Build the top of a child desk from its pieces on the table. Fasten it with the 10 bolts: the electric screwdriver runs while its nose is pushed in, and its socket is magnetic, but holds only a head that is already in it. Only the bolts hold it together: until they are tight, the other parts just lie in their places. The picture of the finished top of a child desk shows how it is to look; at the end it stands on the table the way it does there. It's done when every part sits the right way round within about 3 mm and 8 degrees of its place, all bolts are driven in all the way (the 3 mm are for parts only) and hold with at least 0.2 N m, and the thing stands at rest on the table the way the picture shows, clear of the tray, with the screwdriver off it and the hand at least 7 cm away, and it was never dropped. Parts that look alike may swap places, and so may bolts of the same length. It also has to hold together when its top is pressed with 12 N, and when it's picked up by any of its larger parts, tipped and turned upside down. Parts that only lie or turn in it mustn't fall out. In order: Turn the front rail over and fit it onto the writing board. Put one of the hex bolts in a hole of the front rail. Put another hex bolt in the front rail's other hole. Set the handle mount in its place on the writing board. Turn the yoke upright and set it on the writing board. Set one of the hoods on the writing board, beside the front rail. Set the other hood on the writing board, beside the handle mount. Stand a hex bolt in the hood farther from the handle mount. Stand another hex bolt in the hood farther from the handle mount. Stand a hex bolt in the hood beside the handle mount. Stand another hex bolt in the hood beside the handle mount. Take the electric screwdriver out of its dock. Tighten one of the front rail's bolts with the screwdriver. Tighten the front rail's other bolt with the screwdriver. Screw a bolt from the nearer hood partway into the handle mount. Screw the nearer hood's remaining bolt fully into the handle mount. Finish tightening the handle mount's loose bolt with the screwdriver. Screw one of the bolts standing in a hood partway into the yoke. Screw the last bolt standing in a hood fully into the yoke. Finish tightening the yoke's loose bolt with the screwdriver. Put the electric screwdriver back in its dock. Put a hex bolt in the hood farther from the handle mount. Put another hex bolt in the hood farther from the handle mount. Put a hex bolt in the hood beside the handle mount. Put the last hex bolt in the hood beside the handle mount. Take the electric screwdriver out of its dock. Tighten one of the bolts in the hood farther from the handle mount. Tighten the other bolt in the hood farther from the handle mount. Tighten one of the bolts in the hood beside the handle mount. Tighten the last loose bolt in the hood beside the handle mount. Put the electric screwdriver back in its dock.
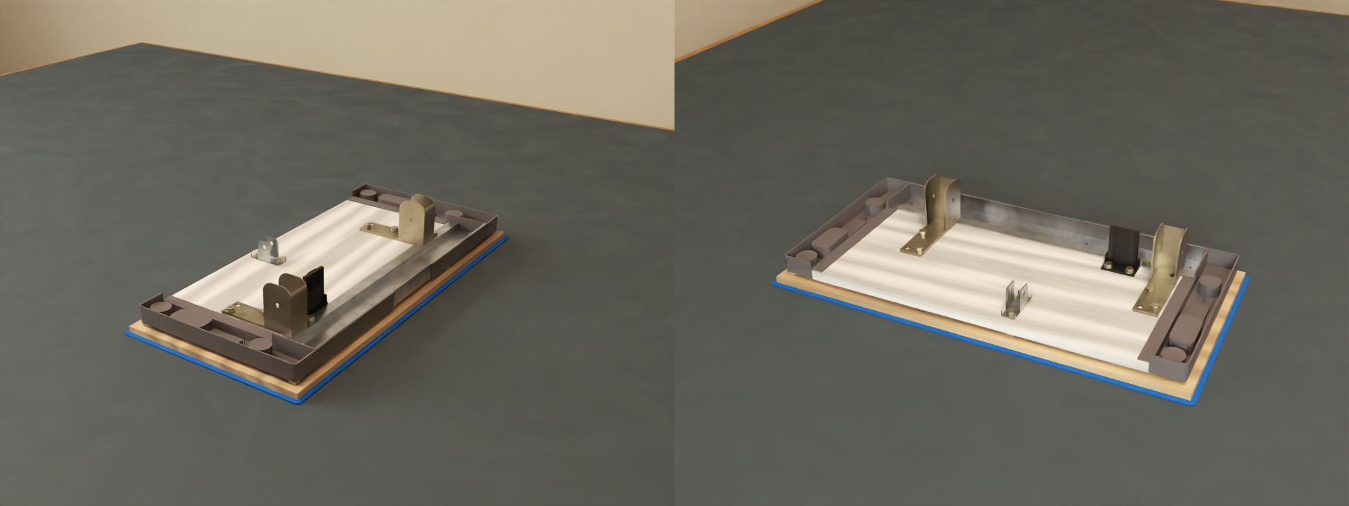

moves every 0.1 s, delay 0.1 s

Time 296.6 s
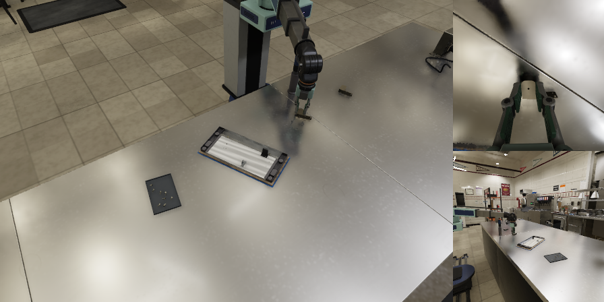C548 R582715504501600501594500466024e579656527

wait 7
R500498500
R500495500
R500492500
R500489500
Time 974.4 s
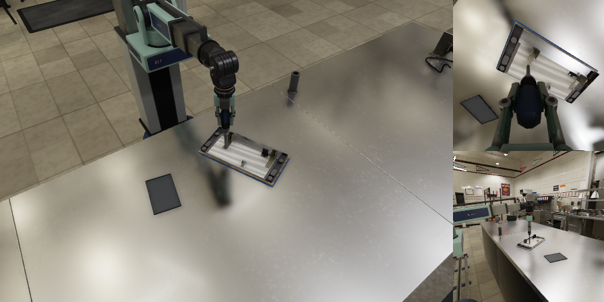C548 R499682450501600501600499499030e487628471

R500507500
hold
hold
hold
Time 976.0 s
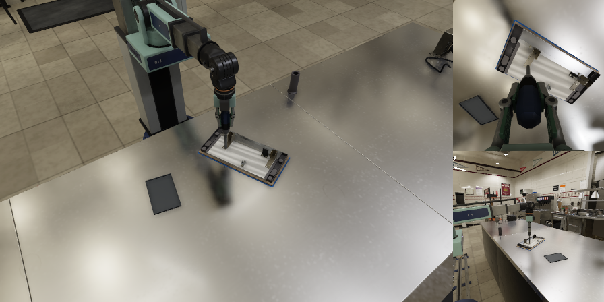C548 R499682450501600501600499499030e487629471

hold
hold
R500504500
R500502500
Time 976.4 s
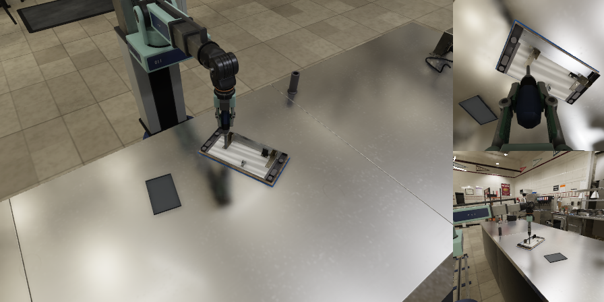C548 R499682450501600501600499499030e487629471

R500499500
R500497500
R500498500
hold
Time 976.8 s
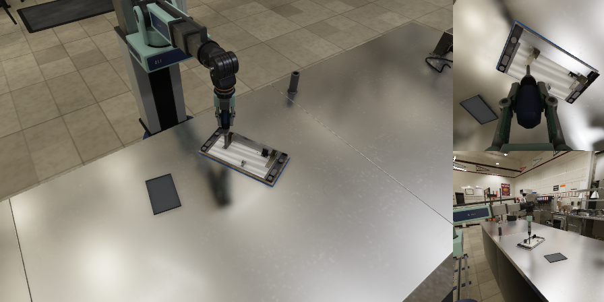C548 R499681450501600501600499499030e487628471

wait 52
R500499500
R500498500
R500495500
R501492500
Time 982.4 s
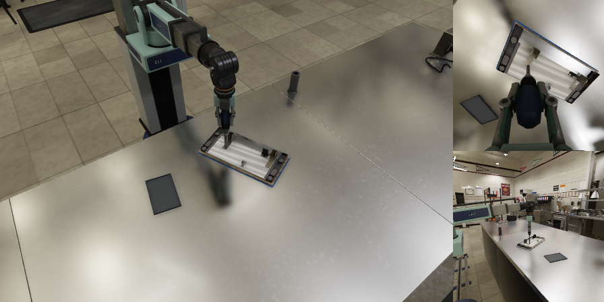C548 R499681449501600501600499499030e487628471

R506488497
R512486493
R521486487
R528486483
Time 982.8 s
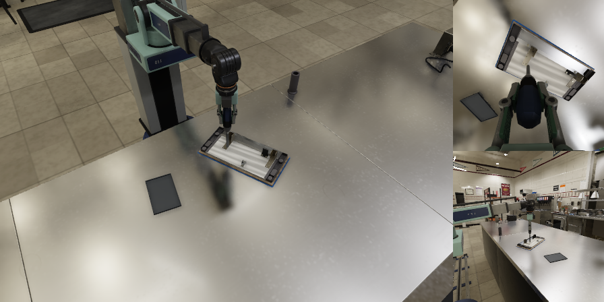C548 R502677448501600501600499499030e490624468

R538488478
R546490473
R552492469
R554494468
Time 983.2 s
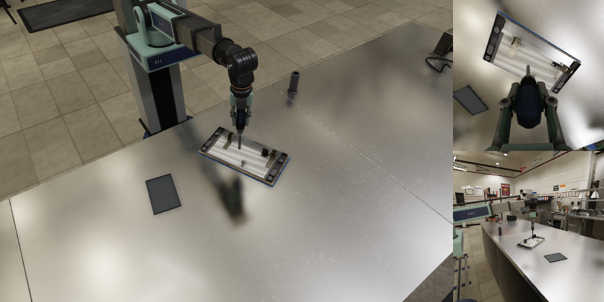C548 R519674438501600501600499499030e503621459

R552495469
R548497472
R540498477
R532499482
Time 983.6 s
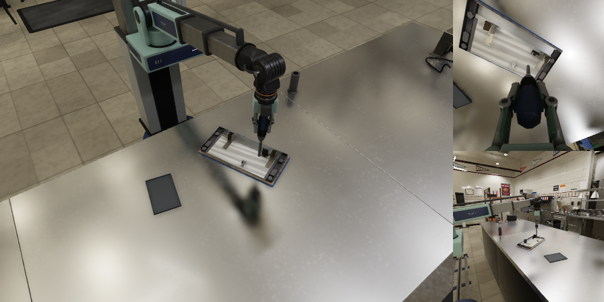C548 R533673429501600501600499499030e519620449

R522500488
R513500493
R506500496
hold
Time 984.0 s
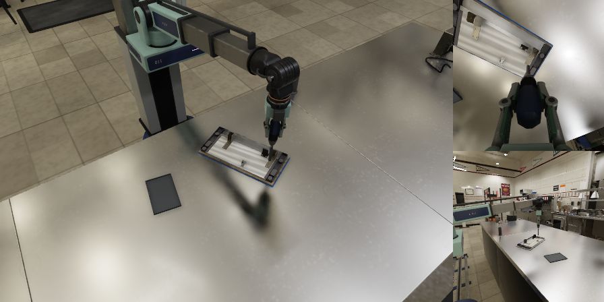C548 R539673426501600501600499498030e525620446

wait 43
R500500500
R499503499
R499506499
R499510498
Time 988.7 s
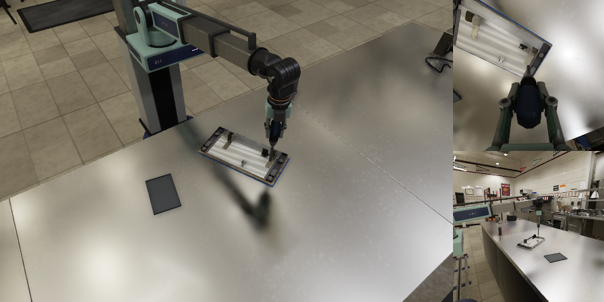C548 R539674426501600501600499499030e525621445

R499513499
R500512499
R500510500
R500507500
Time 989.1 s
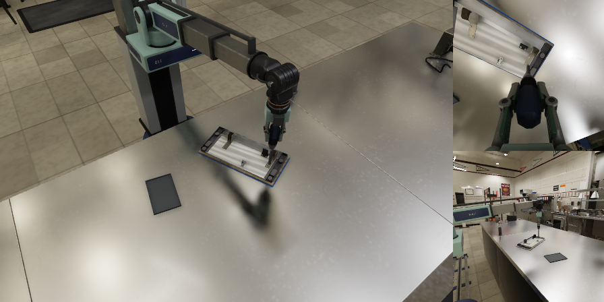C548 R539678425501600501600499499030e524624445

R500505501
R500504500
R500503500
R500503500
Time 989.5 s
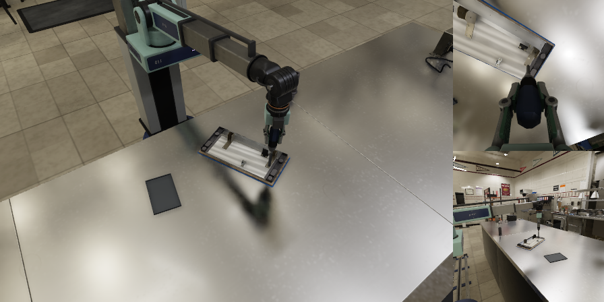C548 R539680425501600501600499499030e524626445

R500504500
R500506500
R500506500
R500506500
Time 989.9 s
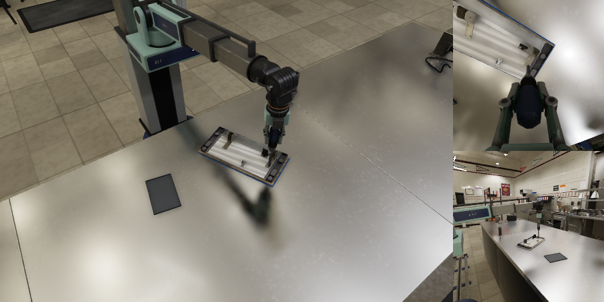C548 R539681426501600501600499499030e524626445

hold
R500505499
hold
hold
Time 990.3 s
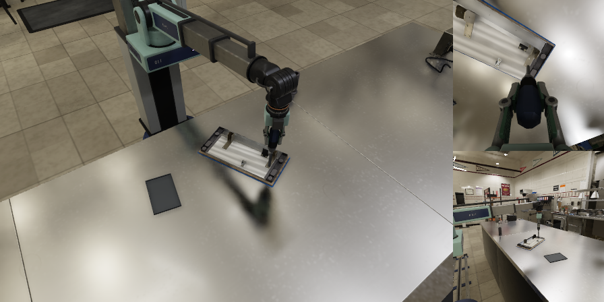C548 R539681425501600501600499499030e524627445

hold
hold
hold
hold
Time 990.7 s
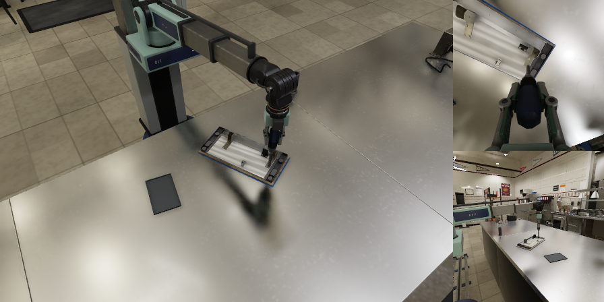C548 R539681425501600501600499499030e524627445

hold
hold
hold
hold
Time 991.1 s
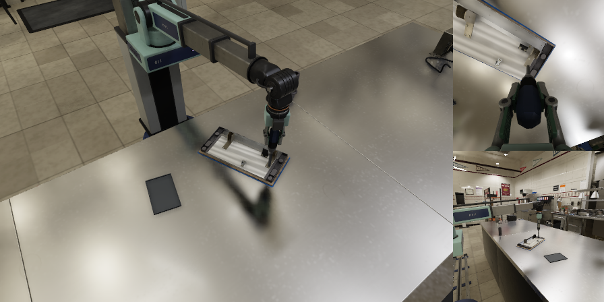C548 R539681425502600502600498499030e524627444

R500505500
hold
hold
R500503500
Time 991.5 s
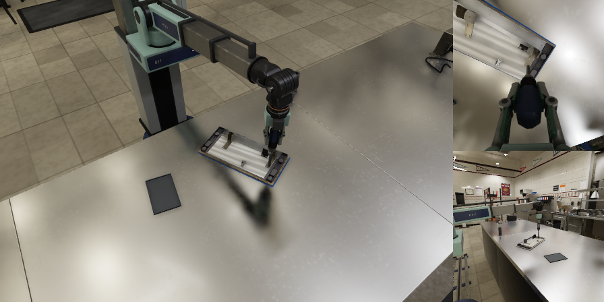C548 R539681425501600502600499499030e524627444

R501502501
R501501500
R500500499
hold
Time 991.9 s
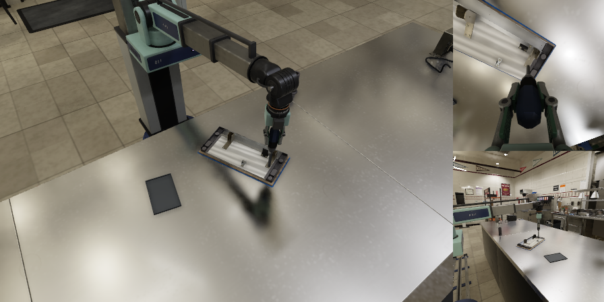C548 R539681425500600502600500499030e525627444

R499500501
R500501501
hold
hold
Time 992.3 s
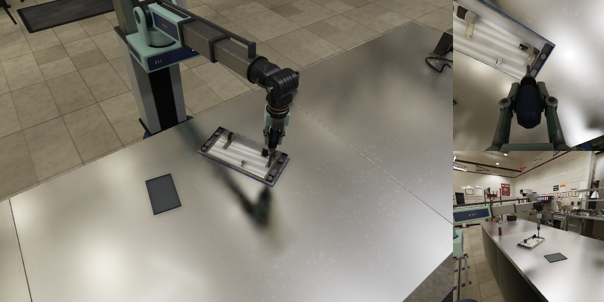C548 R539681425501600502600499498030e524626444

hold
hold
hold
hold
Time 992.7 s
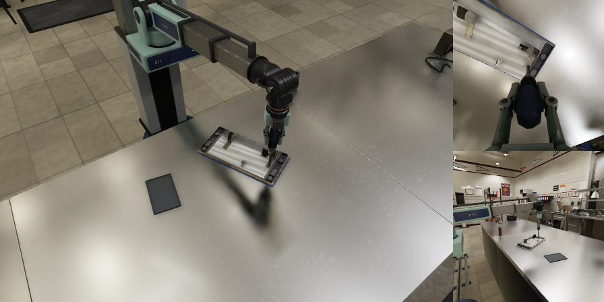C548 R539681425501600502600499498030e525626444

hold
hold
R500500500
R500499500
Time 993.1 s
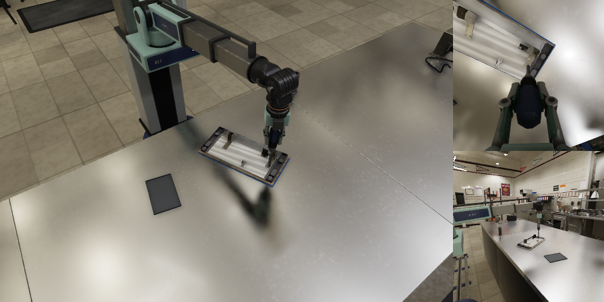C548 R539681425501600502600499498030e525626444

hold
R500498501
R500499501
R500500501
